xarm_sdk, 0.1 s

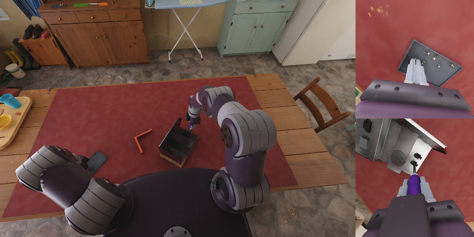R 470 -159 929, 0 1 -100, 100 6 0, 31. L 323 508 776, -3 -7 -100, 93 -36 0, 2. Base. Camera 12 -7 1741, 53 -7 -84, -13 -99 0
right.set_servo_cartesian([469.7, -158.6, 928.7, 179.9, -0.5, 93.5])
right.set_gripper_position(276)
left.set_servo_cartesian([323.2, 507.6, 776.0, -179.8, 4.2, 68.9])
left.set_gripper_position(15)
base.move(0.0, 0.0, 0.0)

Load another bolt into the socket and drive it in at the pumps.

right.set_servo_cartesian([469.5, -157.9, 929.5, 179.9, -0.4, 93.7])
right.set_gripper_position(187)
left.set_servo_cartesian([323.1, 507.6, 775.7, -179.8, 4.2, 68.9])
left.set_gripper_position(0)
base.move(0.1, -0.1, 0.0)
